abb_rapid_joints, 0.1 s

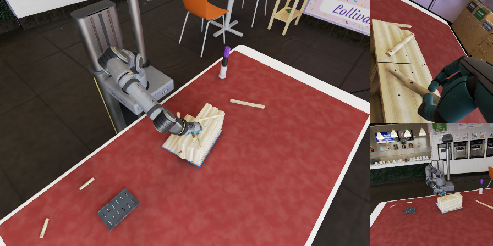R joints 56 48 51 80 8 61 -72, 528 -58 184, -13 17 -98, 58 81 7, 0, tips 15 31 90, 16 48 91, 5 37 52. Torso joints 520. Base. Camera 860 -485 946, -41 46 -79, 74 68 1
MoveAbsJ [55.7,48.4,51.0,79.8,7.9,61.3,-71.6], vmax, fine, tool0;
g_MoveTo 0.0;
Set_thumb [15.2,30.7,90.2];
Set_index [15.7,48.2,91.2];
Set_middle [5.5,37.5,52.4];
Set_torso [520.3];
Set_base [0.0,0.0,0.0];

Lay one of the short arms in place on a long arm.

MoveAbsJ [54.3,51.6,49.9,77.1,8.1,63.9,-70.5], vmax, fine, tool0;
g_MoveTo 0.4;
Set_thumb [16.1,36.3,87.1];
Set_index [16.4,43.6,88.4];
Set_middle [5.4,37.5,52.3];
Set_base [0.1,-0.2,0.0];
